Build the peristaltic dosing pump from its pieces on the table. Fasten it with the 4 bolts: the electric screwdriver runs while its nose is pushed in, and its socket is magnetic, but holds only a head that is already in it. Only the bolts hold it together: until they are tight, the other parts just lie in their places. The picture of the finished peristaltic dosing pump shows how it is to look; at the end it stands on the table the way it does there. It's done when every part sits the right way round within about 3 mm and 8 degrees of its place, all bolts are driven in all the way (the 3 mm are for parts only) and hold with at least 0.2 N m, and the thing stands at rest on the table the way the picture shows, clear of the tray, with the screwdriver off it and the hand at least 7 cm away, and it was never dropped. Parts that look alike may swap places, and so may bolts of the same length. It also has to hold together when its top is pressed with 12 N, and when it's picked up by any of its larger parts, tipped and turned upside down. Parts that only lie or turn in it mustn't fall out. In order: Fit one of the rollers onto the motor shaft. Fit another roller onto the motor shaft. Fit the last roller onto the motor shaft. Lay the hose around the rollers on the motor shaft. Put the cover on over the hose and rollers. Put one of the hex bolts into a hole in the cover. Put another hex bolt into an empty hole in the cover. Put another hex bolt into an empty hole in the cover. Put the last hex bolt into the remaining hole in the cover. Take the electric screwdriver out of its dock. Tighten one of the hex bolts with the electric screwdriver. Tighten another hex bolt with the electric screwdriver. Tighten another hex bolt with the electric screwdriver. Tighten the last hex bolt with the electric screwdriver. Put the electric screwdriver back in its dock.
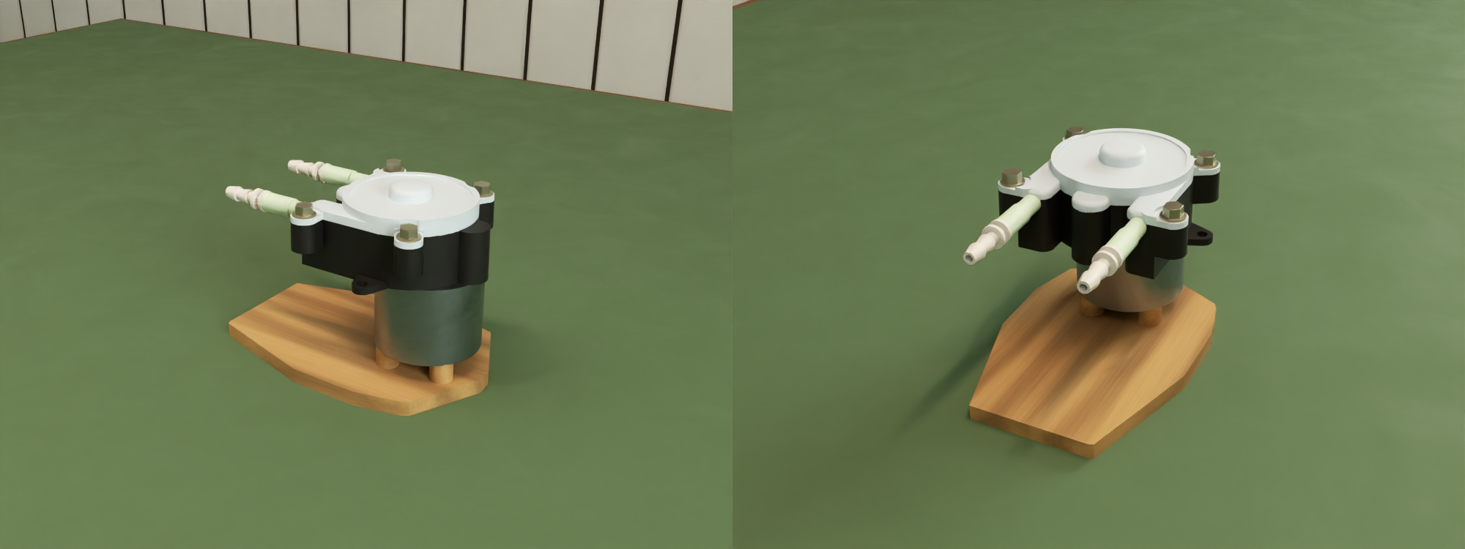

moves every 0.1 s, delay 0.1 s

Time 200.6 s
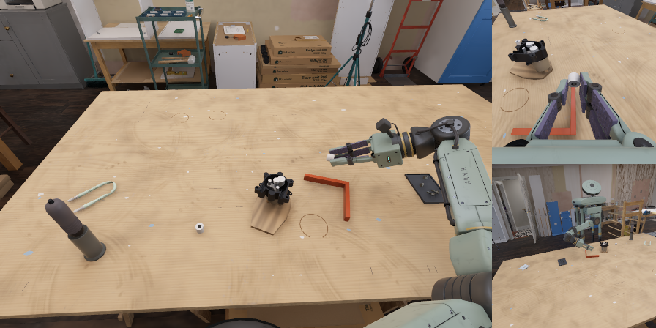C543 R564612375416549524527500596019e585595276

R498513500
R497518500
R497522500
R498522500
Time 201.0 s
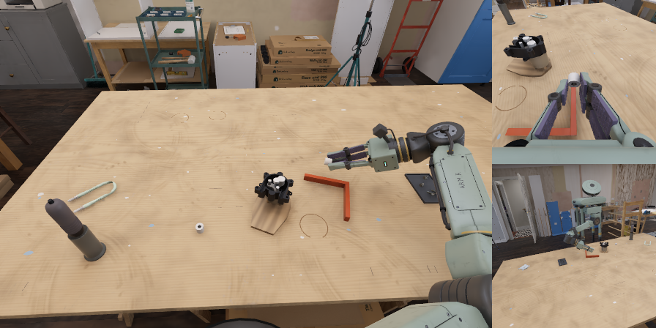C543 R563618375416549524527500596019e585599276

R499518500
R500512500
R500506500
R500502500
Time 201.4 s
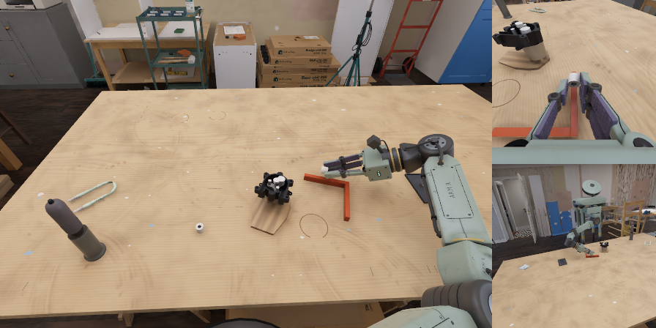C543 R563625375416549524527500596019e584601276

hold
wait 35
R500501500
R500503500
R500505500
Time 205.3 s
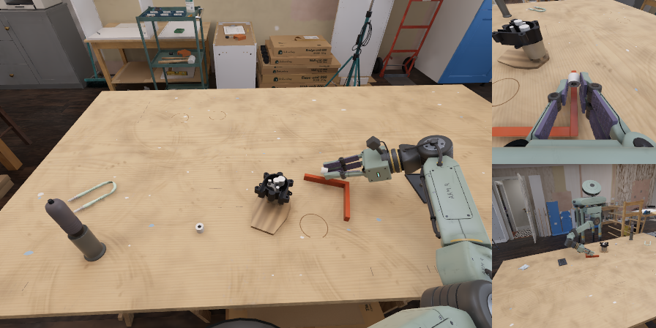C543 R563625375416549524527500596019e584602276

R500505500
R500505500
R500505500
R500506500
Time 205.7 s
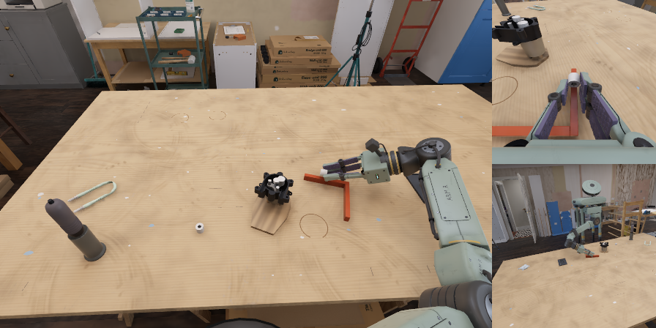C543 R563627375416549524527500596019e584602276

R499505500
R499504500
R500503500
hold
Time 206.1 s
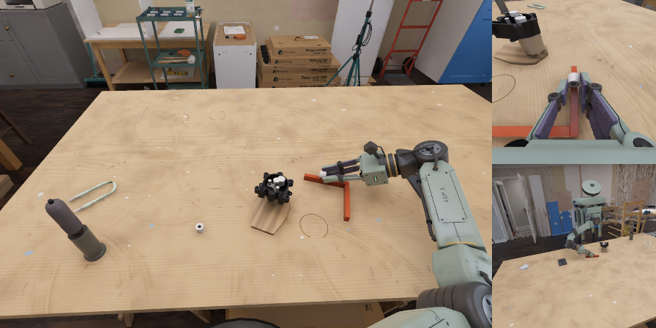C543 R562629375416549524527500596019e583604276

R500502500
R500502500
R500502500
R501503500
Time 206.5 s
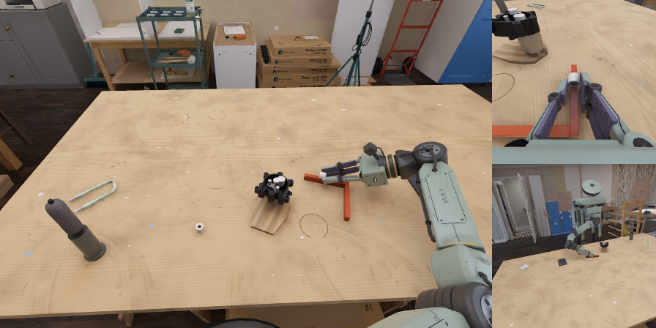C543 R563630375416549524527500596019e583604276

R500500500
hold
hold
hold
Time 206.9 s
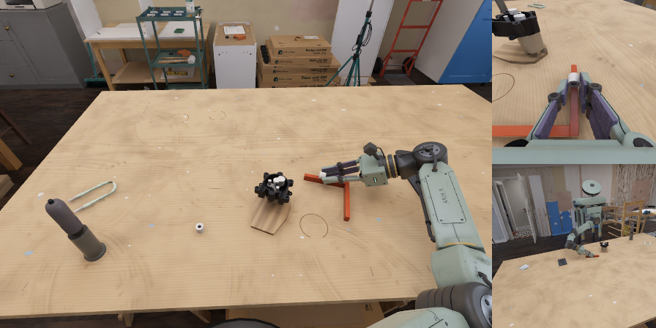C543 R562630375416549524527500596019e583604276

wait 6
R501500500500500500514
R501500500500500500508
hold
hold
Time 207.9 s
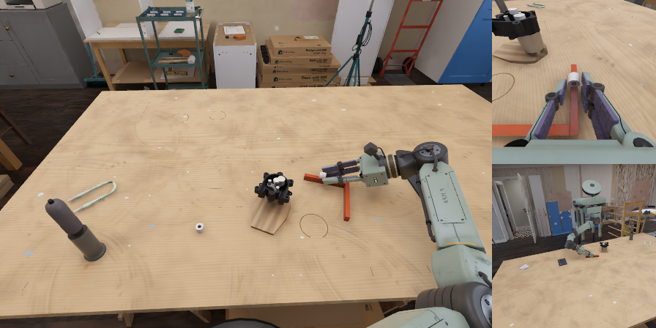C543 R563630375416549524527500596028e583604276

R499500500500499499500
R499500500499500495500
R499499500497500491500
R498497500496500485500
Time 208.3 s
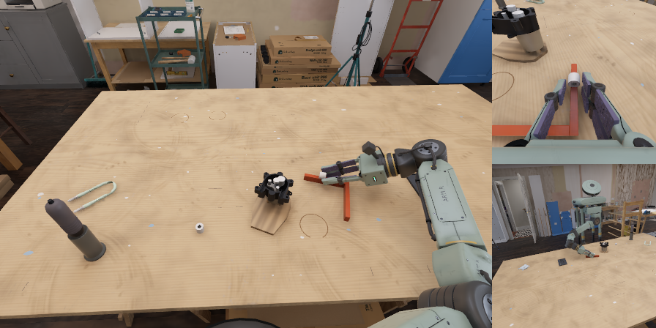C543 R562630375419553523527500596027e583603276

R497496502494500480500
R497497501493500477500
R497497501493500477500
R497498501493500477500
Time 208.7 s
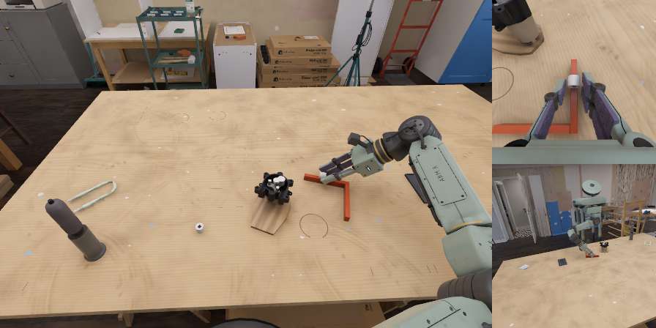C543 R561629376441579516527500596027e586589276

R497497502493500476500
R497497501494500476500
R497498501494500476500
R496499501493500476500
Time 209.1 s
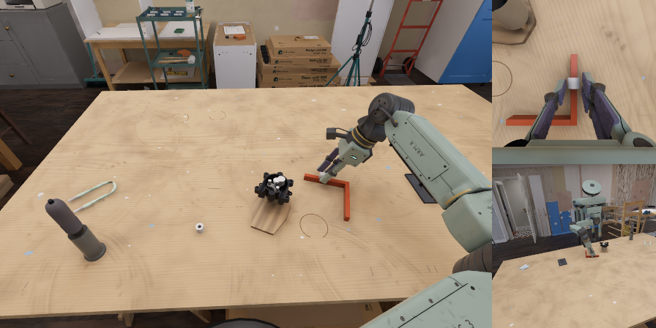C543 R560628376473596508527499596027e585575281

R496500502493500477500
R496500501493500476500
R496501501493500476500
R496501501493500476500
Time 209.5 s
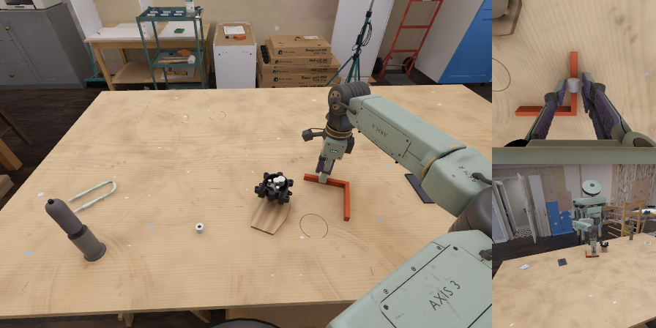C543 R558628377504600499527500596027e580566288

R497501501493500476500
R497501501493500477500
R498501500494500480500
R499501500496500486500
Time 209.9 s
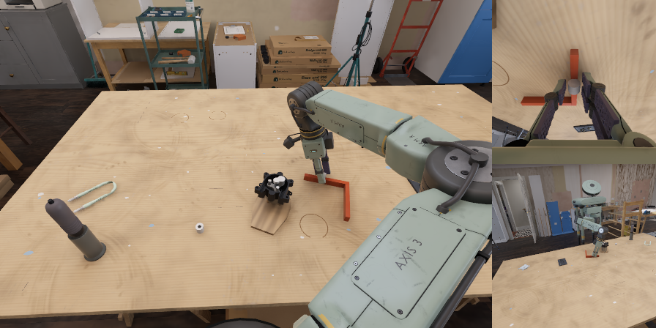C543 R557629377540591489527500596027e569557302

R499501500497500491500
R499501500498500495500
R500500500499500498483
hold
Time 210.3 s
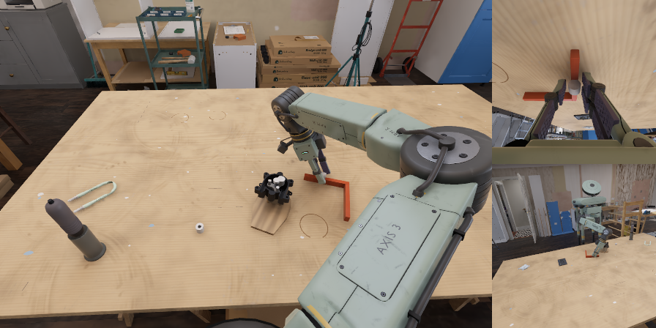C543 R557629377548587486527500596027e565556306

hold
hold
hold
hold
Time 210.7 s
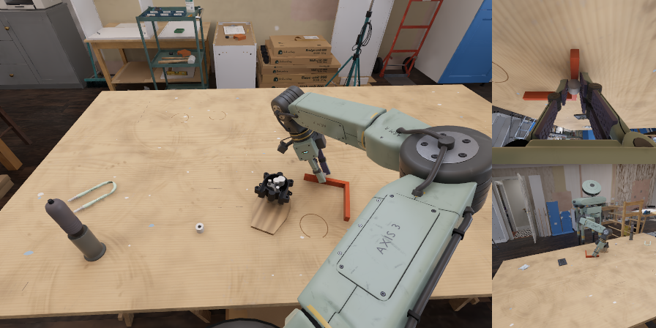C543 R557629377548587486527500596019e565556306

hold
hold
R500500500501500501500
R500499500502500505500
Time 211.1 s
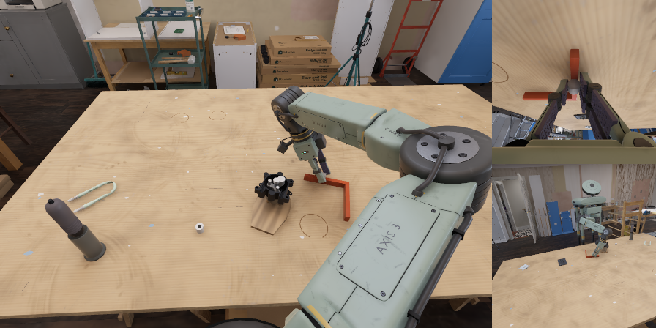C543 R557629377548587487527500596019e566556305

R500498500503500509500
R501497500504500515500
R502497500505500520500
R503498499506500523500
